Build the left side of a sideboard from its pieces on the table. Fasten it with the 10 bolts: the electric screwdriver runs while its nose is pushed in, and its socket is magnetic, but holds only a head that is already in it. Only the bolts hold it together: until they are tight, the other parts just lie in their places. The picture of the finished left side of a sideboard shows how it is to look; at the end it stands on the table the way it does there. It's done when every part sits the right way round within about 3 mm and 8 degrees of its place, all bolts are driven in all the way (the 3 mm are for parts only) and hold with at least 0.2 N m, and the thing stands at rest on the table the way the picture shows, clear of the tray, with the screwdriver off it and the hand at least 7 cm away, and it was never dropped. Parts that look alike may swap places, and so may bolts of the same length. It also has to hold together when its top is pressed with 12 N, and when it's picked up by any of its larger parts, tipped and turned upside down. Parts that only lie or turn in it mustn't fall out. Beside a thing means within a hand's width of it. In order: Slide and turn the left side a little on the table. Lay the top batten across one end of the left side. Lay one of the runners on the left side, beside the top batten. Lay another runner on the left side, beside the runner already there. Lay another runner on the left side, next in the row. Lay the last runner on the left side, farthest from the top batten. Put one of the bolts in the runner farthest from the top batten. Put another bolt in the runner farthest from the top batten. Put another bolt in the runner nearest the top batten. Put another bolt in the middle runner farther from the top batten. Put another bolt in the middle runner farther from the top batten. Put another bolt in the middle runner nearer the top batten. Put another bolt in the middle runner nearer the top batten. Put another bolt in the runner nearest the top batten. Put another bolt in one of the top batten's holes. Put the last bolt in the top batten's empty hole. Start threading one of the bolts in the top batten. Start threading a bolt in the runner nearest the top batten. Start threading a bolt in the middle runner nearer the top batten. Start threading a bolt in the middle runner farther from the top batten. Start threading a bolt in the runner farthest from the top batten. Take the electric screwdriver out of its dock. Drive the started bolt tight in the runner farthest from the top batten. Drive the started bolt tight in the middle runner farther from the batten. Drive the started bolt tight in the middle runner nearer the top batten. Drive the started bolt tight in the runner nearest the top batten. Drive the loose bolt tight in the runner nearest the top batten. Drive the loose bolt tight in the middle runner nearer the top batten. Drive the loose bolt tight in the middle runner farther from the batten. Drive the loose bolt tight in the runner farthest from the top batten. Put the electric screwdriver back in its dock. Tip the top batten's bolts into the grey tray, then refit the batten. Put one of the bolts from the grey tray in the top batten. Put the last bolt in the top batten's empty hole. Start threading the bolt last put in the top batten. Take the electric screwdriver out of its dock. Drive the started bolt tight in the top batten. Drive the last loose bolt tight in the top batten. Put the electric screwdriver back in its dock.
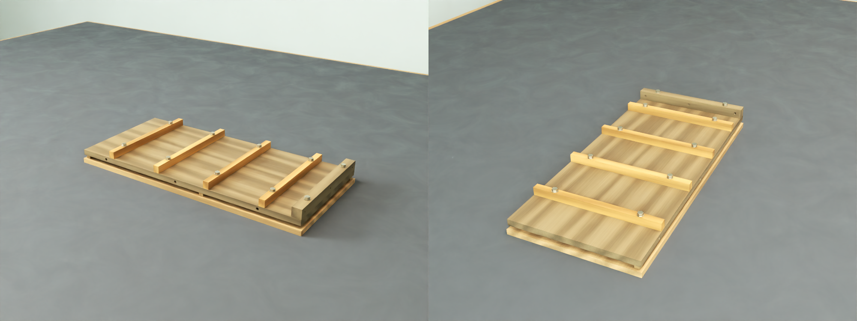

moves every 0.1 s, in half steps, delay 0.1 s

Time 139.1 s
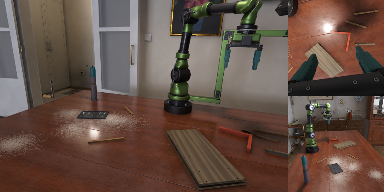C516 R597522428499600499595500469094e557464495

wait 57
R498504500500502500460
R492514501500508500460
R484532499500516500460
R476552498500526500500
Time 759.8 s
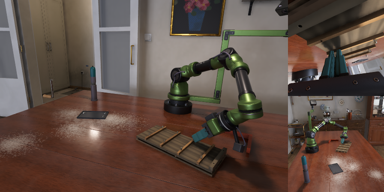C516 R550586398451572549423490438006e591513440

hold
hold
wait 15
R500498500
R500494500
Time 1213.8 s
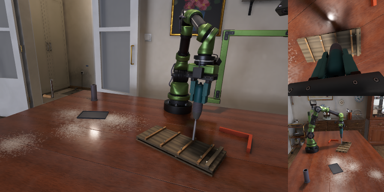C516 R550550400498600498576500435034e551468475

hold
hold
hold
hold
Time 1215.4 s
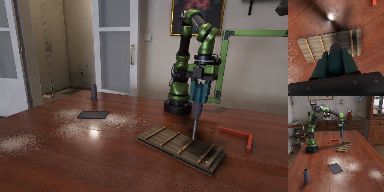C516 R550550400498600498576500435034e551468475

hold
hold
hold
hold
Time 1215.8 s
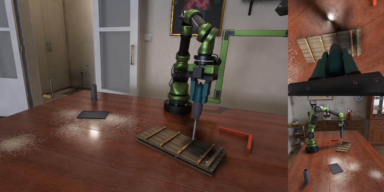C516 R550550400498600498576500435034e551468475

hold
hold
hold
hold
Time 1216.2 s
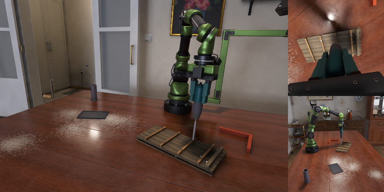C516 R550550400498600498576500435034e551468475

hold
hold
hold
hold
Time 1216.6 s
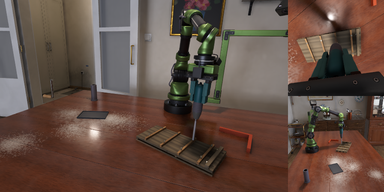C516 R550550400498600498576500435034e551468475

hold
hold
hold
hold
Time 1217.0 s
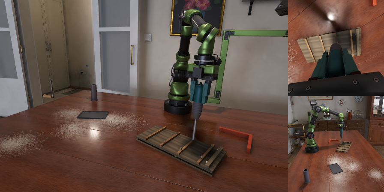C516 R550550400498600498576500435034e551468475

hold
hold
hold
hold
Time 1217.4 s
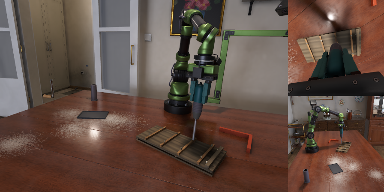C516 R550550400498600498576500435034e551468475

hold
hold
hold
hold
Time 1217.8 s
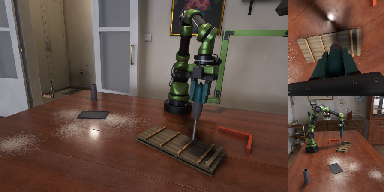C516 R550550400498600498576500435034e551468475

hold
hold
hold
hold
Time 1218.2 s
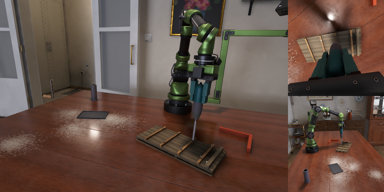C516 R550550400498600498576500435034e551468475

hold
hold
hold
hold
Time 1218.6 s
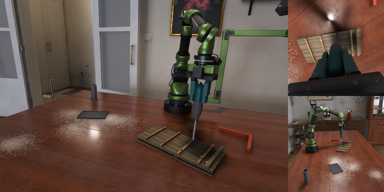C516 R550550400498600498576500435034e551468475

hold
hold
hold
hold
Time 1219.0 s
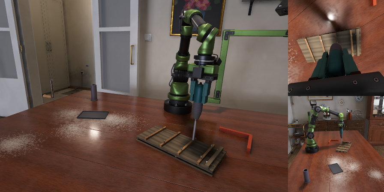C516 R550550400498600498576500435034e551468475

hold
hold
hold
hold
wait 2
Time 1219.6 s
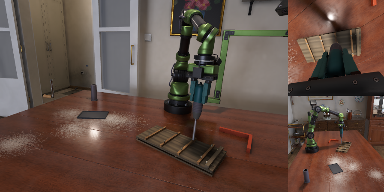C516 R550550400498600498576500435034e551468475

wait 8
R500510502
R502502498502500500500
R505494495504500503500
R512498488507500509500
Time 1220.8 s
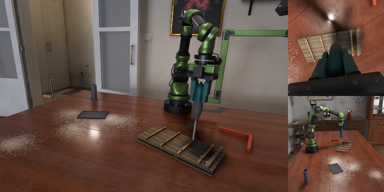C516 R550549399497600500576502435034e551469474

R519502483510500514500
R524502480514500516500
R524504478513500518500
R526506480513500518500
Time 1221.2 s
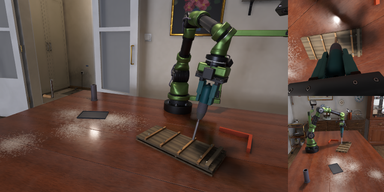C516 R555549395484598510575519436034e555473464

R526508480513500518500
R523506481512500516500
R517504484508498511500
R510502489505498507500
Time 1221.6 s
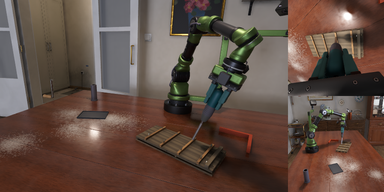C516 R559551392473594519572533438034e559479456

R507500493
R503492496
R503484496498500500500
R502482498498500500500
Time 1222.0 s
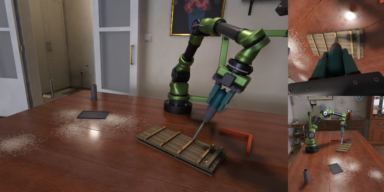C516 R561550391471593520571536439034e561481454

R505482497496500497500
R507480495492500489500
R509476493485500481500
R509478495480500474500
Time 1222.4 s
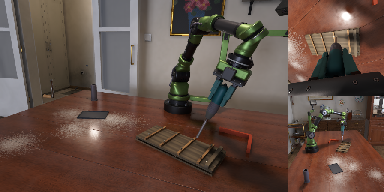C516 R562546390478597514574525437034e559478457

R507484495478500472500
R505492495480500476500
R505498497484500483500
R502504498491500491500
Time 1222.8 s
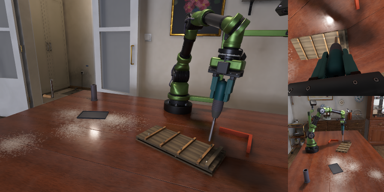C516 R563544389496600499576502435034e555473465

R500506500499500496500
hold
hold
hold
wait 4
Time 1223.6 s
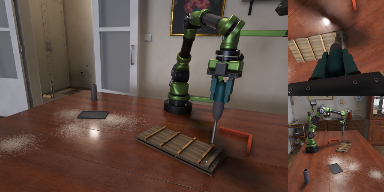C516 R563545389498600498576501436034e554473465

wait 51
R498500500
R498502500
R498504500
R500504500
R500504500
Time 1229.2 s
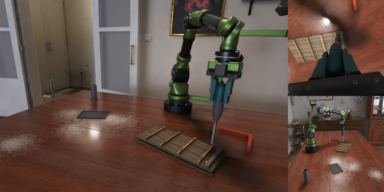C516 R563546389498600498576501436034e554473465

R500504500
R500504500
R500502500
R500502500
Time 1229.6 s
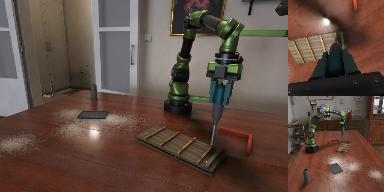C516 R563547389498600498576500435034e554473465

R500502500
R500504500
R500506500
R500508500
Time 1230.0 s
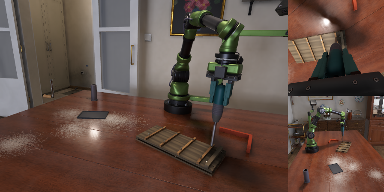C516 R563547389498600498576501435034e554473465

hold
hold
hold
hold
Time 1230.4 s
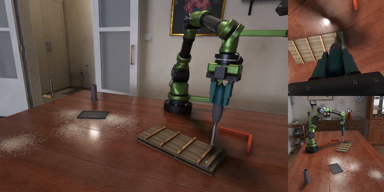C516 R563548389498600499576501436034e554473465

hold
hold
hold
hold
hold
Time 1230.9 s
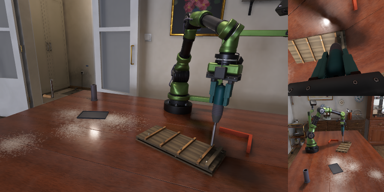C516 R563548389498600499576501435034e554473465

hold
R498508500
R498508498
hold
R498508500
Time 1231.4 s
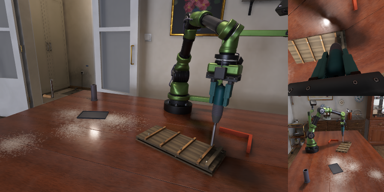C516 R563548388498600499576501436034e554473464

hold
R500508500
R500510500
hold
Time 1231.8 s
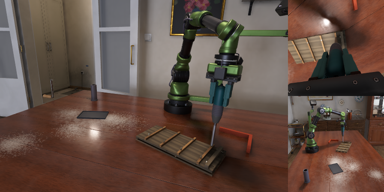C516 R563548388498600499576501436034e554473464

hold
R498510500
hold
hold
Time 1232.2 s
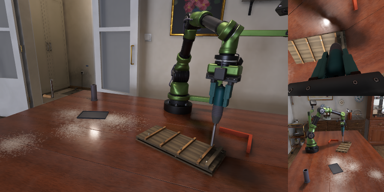C516 R563549388498600499576501436034e554473464

hold
hold
hold
R500510500
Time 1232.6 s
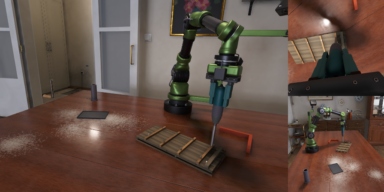C516 R563549388498600499576501436034e554473464

hold
hold
hold
hold
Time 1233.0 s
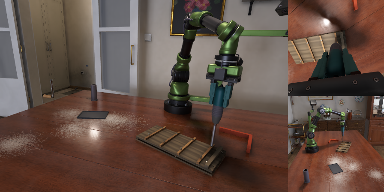C516 R563549388498600499576501436034e554473464

R498510500
hold
hold
hold
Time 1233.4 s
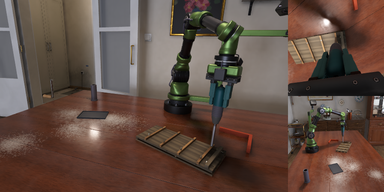C516 R563549388498600499576501436034e554473464

hold
hold
R500510500
hold
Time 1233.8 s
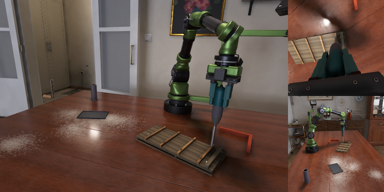C516 R563549388498600499576501436034e554473464

R498510500
R498510500
hold
R500510500
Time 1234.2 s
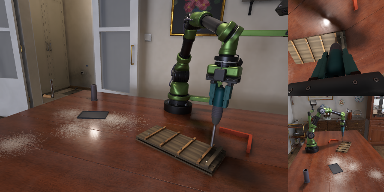C516 R563549388498600499576501436034e554473464

hold
hold
hold
hold
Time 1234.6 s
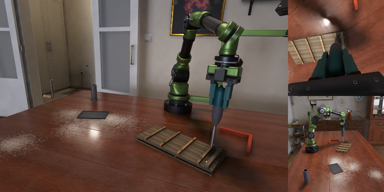C516 R563549388498600499576501436034e554473464

hold
R498510500
hold
hold
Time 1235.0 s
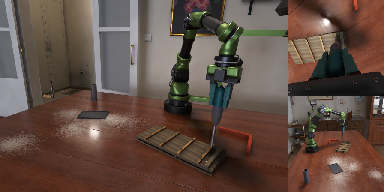C516 R563550388498600499576501436034e554473464

hold
hold
R500510500
hold
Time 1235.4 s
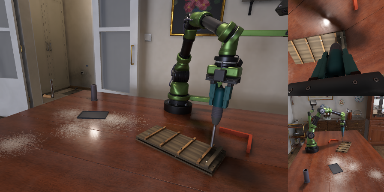C516 R563550388498600499576501436034e554473464

R500510500
hold
R498510500
hold
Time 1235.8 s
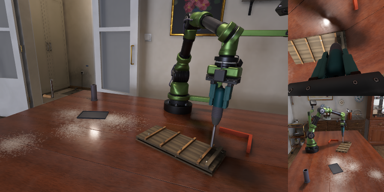C516 R563550388498600499577501436034e554473464

R500510500
R500512500
hold
hold
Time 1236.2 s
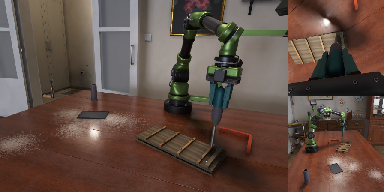C516 R563550388498600499576501436034e554473464

hold
hold
hold
Re516500503
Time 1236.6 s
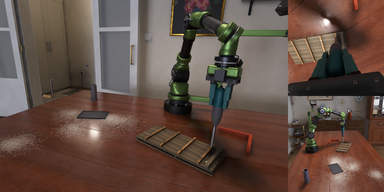C516 R563550388498600499576501436034e554473464

hold
hold
hold
hold
